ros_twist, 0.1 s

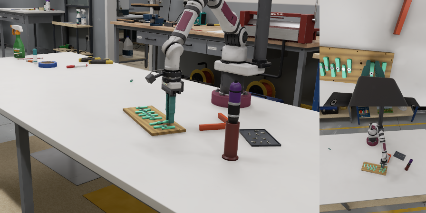R 440 79 794, -2 -3 -100, 32 95 -3, 13. Camera 1346 1030 1213, -64 -71 -27, -75 66 2

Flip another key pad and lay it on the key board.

twist: {linear: {x: 0.002, y: 0.000, z: -0.006}, angular: {x: 0.00, y: 0.00, z: 0.00}}
gripper: {position: 0.009}
